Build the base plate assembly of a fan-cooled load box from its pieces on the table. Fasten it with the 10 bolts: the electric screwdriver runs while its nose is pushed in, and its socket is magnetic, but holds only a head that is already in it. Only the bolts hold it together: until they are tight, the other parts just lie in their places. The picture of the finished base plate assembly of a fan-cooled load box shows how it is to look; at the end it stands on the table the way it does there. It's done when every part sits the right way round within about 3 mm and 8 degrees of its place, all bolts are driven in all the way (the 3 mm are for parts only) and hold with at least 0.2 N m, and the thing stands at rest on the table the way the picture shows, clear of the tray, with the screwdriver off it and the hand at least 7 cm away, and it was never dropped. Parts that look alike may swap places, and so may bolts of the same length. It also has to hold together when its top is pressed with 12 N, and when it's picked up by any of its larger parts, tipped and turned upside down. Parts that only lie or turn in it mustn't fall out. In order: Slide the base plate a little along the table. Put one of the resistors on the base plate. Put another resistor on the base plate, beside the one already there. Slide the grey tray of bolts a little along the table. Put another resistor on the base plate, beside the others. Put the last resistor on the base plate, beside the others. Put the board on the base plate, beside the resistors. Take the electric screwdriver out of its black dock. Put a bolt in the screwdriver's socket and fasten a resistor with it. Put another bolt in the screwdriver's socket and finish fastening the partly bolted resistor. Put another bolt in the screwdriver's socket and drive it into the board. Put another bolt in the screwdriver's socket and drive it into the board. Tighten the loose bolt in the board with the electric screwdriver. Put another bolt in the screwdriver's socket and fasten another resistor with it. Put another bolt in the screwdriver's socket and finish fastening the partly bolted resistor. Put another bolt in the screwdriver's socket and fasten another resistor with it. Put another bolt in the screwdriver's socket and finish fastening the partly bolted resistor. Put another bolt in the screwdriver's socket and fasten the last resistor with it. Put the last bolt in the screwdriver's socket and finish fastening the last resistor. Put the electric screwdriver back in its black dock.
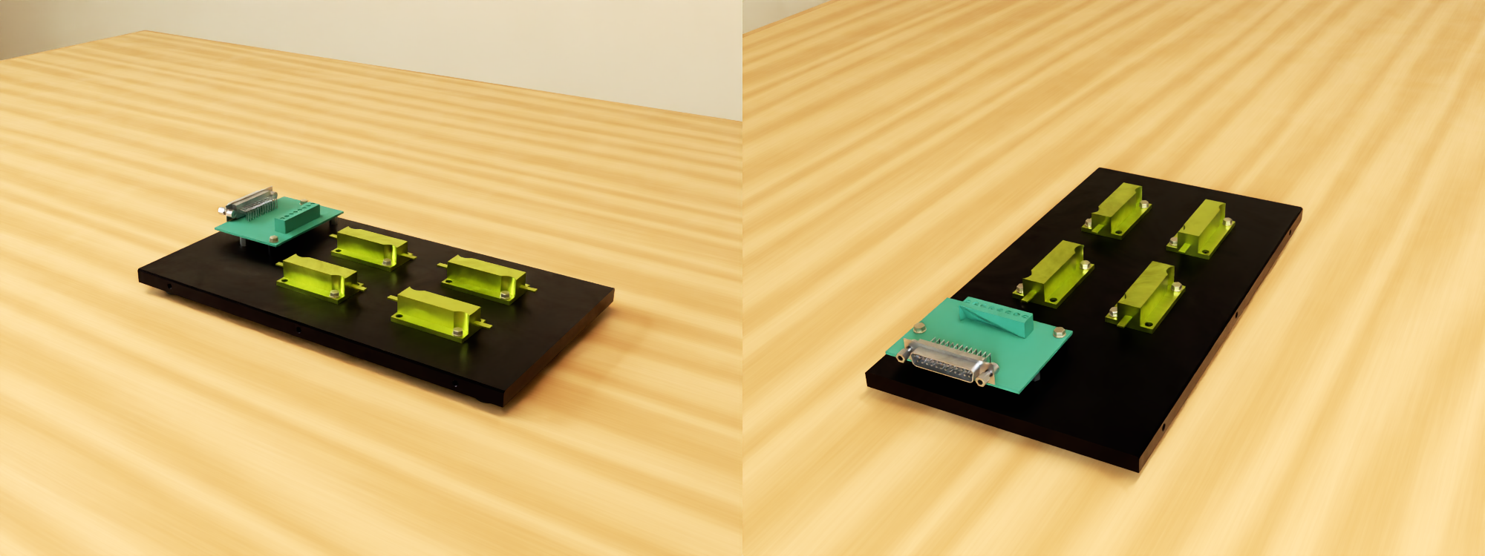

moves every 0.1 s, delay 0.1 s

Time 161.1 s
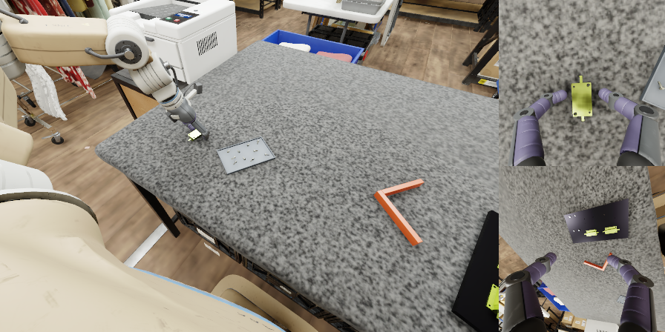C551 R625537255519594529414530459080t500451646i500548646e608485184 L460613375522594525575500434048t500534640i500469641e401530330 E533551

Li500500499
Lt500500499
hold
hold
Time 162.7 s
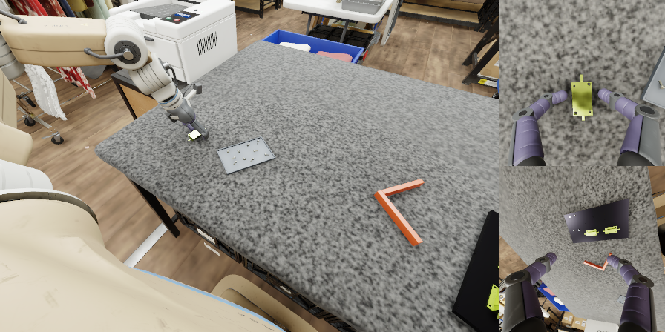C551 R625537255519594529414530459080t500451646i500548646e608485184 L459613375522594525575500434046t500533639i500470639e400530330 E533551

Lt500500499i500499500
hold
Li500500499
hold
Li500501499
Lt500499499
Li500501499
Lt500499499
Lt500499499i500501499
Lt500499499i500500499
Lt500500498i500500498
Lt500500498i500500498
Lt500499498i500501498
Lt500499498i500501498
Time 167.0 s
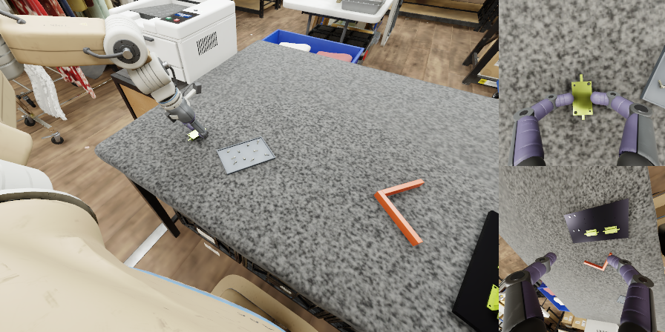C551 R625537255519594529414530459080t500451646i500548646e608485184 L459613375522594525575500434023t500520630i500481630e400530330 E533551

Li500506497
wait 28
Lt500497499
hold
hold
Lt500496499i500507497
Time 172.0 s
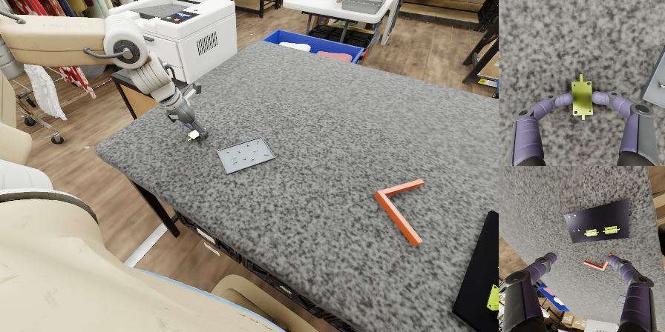C551 R625537255519594529414530459080t500451646i500548646e608485184 L459613375522594525575500434026t500523630i500480630e400530330 E533551

hold
hold
Li500499500
hold
L500496499
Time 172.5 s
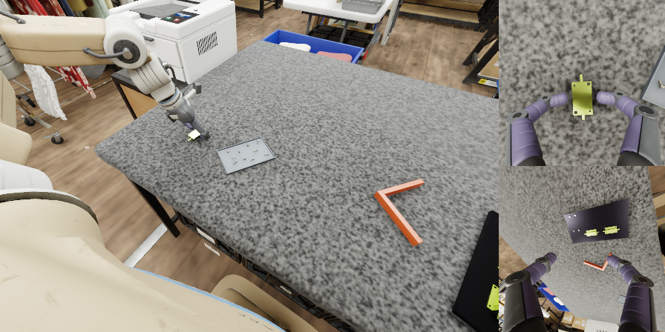C551 R625537255519594529414530459080t500451646i500548646e608485184 L459613375522594525575500434039t500529630i500473630e400530330 E533551

L500492499
L500486498
L500480499
L500480499
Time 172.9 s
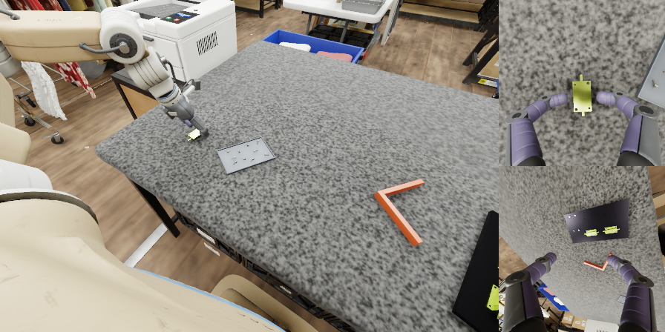C551 R625537255519594529414530459080t500451646i500548646e608485184 L459609374522594525575500434040t500529630i500472630e400529329 E533551

L500484499
L500490499
hold
hold
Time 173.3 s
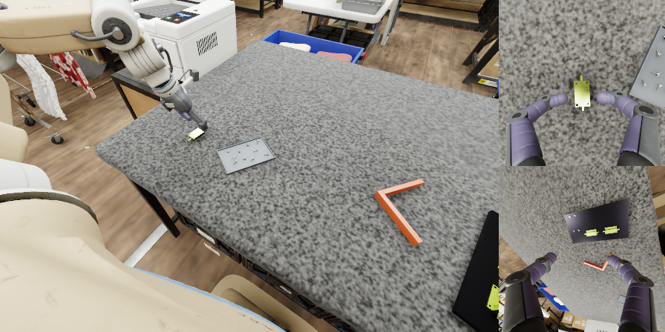C551 R625537255519594529414530459080t500451646i500548646e608485184 L459604375523594525575500434040t500529630i500472630e399527329 E533551

hold
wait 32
L500500499
L500503499500499500500
L500507498
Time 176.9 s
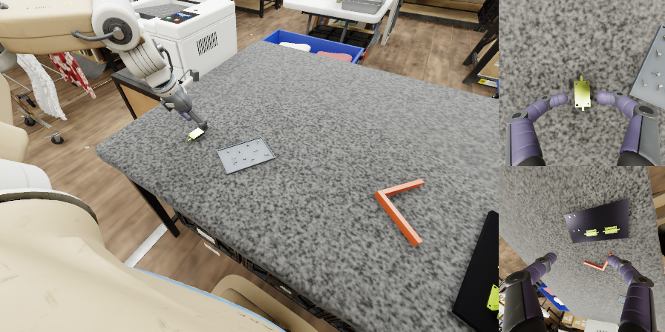C551 R625537255519594529414530459080t500451646i500548646e608485184 L459604375522594525575500434040t500529630i500472630e400527329 E533551

L501513498
L501516498
L500517498
L500514498500499500500
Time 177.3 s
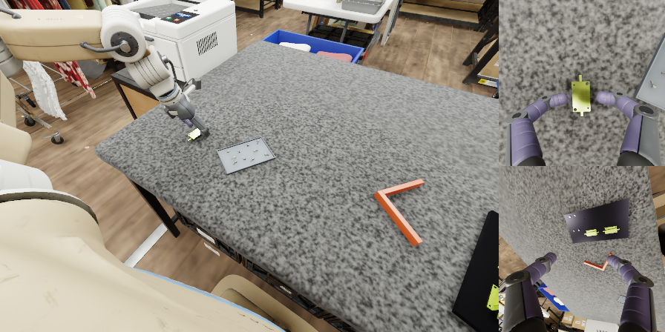C551 R625537255519594529414530459080t500451646i500548646e608485184 L459610374522594525575500434040t500529630i500472630e400529329 E533551

L499510498
L499505499
hold
hold
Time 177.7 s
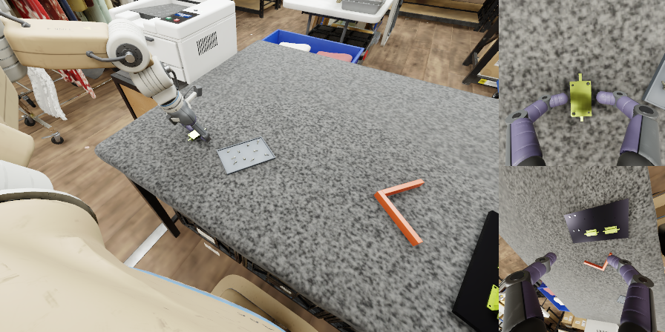C551 R625537255519594529414530459080t500451646i500548646e608485184 L459615374522594525576500435040t500529630i500472630e401531330 E533551

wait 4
L500501499
L500503499
L500503499
L500498499
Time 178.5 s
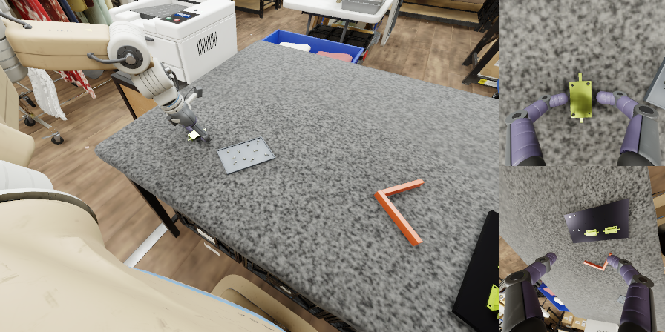C551 R625537255519594529414530459080t500451646i500548646e608485184 L459616374522594525576500435040t500529630i500472630e401531330 E533551

hold
hold
hold
hold
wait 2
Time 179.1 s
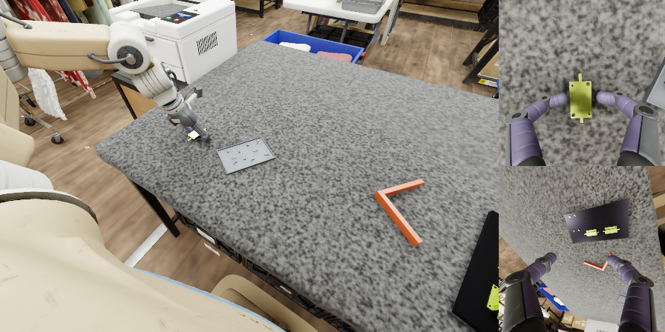C551 R625537255519594529414530459080t500451646i500548646e608485184 L459615374522594525576500435040t500529630i500472630e401531330 E533551

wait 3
L500499498
L501498497
L503496496
L505494495
L506493494
L506491494
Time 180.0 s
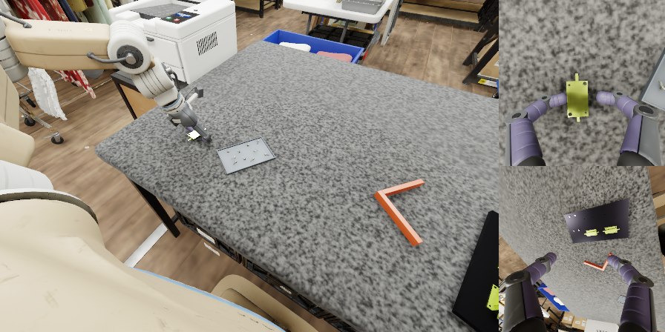C551 R625537255519594529414530459080t500451646i500548646e608485184 L460615373522594525576500435040t500529630i500472630e401531330 E533551

L506491493
L507492493
L507493493
L508493493
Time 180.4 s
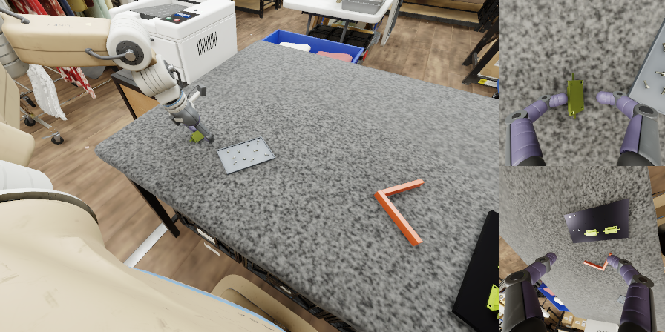C551 R625537255519594529414530459080t500451646i500548646e608485184 L463612370522594525576500435040t500529630i500472630e402530331 E533551

L507494493
L507494493
L507495493
L508496492
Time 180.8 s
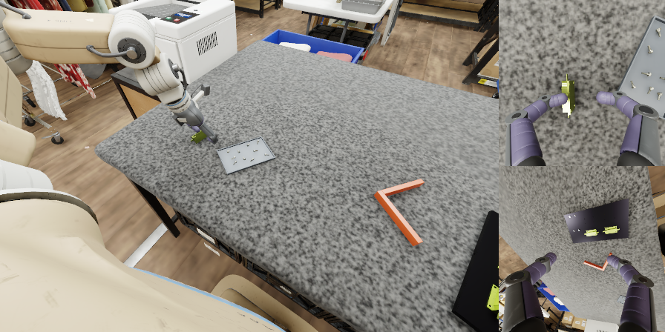C551 R625537255519594529414530459080t500451646i500548646e607485184 L466610368522594525576500435040t500529630i500472630e403528331 E533551

L509497491
L509498491t500497500i500502500
L505498494t500497499
L500495498t500496499i500505499
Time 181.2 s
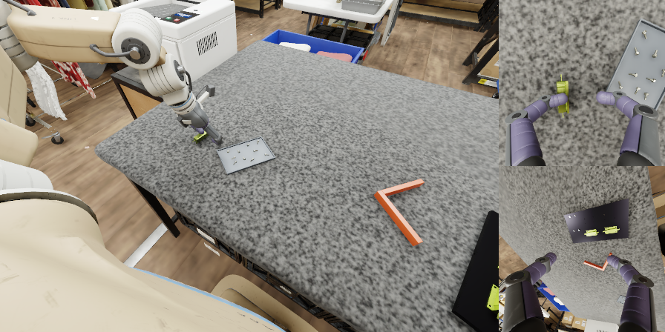C551 R625537255519594529414530459080t500451646i500548646e607485184 L470609365522594525576500435039t500528630i500472630e406527333 E533551

L495492503t500497498i500506498
L491489507t500497499
L490490508t500497500i500504499
L492491506t500497500i500503500
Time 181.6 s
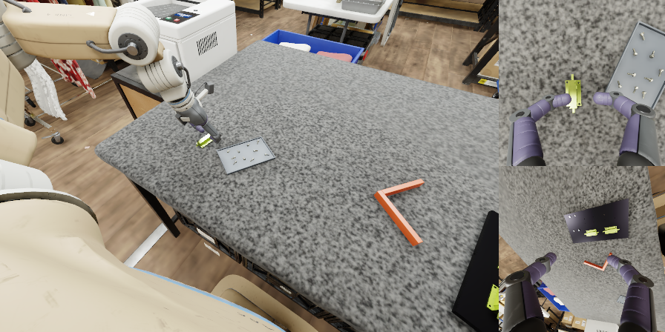C551 R625537255519594529414530459080t500451646i500548646e607485184 L469606366522594525576500435029t500524628i500478629e405527332 E533551

L496494503t500497500i500503500
Lt500497500i500503500
Lt500497500i500503500
Lt500497500i500503500
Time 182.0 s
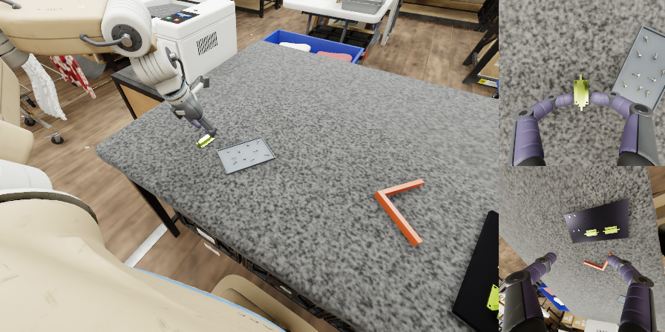C551 R625537255519594529414530459080t500451646i500548646e608485184 L466604368522594525576500435021t500520629i500482628e403527331 E533551

Lt500497500i500503500
Lt500497500i500503500
Lt500497499i500503499
Lt500502501i500498502
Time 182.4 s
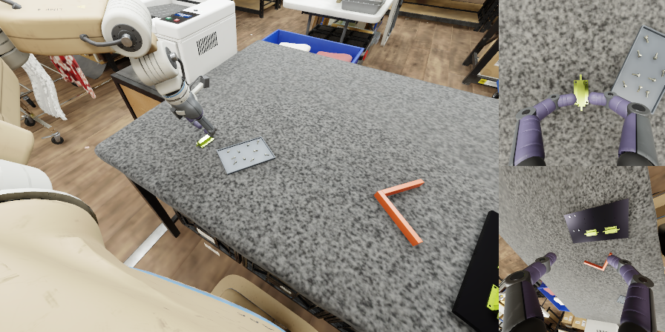C551 R625537255519594529414530459080t500451646i500548646e607485184 L466604368522594525576500435014t500516629i500485628e403527331 E533551

hold
Li500497502
hold
hold
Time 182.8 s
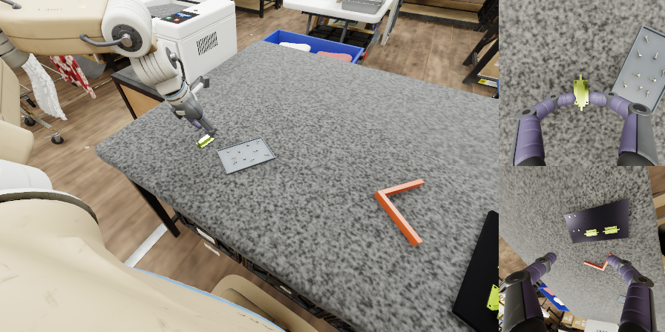C551 R625537255519594529414530459080t500451646i500548646e607485184 L466604368522594525576500435018t500518630i500483630e403527331 E533551

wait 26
L500499499
L499502499501501500500
L499505499
L499510499
L499513499
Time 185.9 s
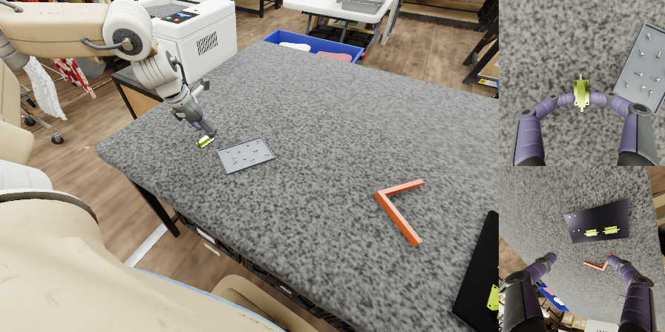C551 R625537255519594529414530459080t500451646i500548646e608485184 L466606368522594526575500434018t500518630i500483630e403527331 E533551

L499515499
L499513500
L499509500
L499505499
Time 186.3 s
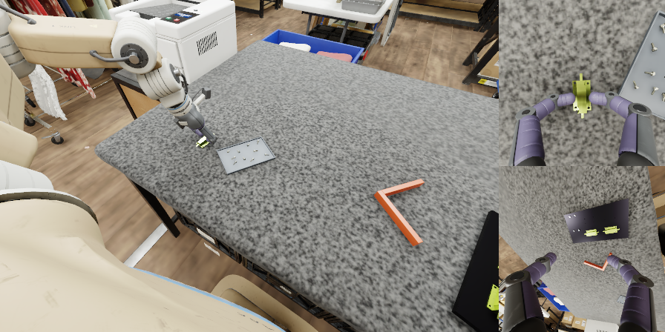C551 R625537255519594529414530459080t500451646i500548646e608485184 L466613368522594525575500434018t500518630i500483630e403530332 E533551

hold
hold
hold
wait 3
L500500499
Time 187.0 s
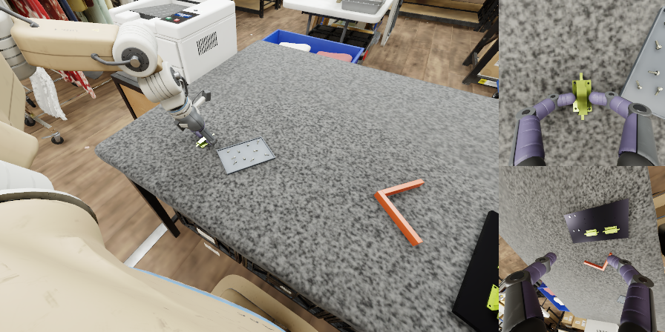C551 R625537255519594529414530459080t500451646i500548646e607485184 L466614368522594526575500434018t500518630i500483630e403531332 E533551

L500502499
L500503499
L500503500
L500498499
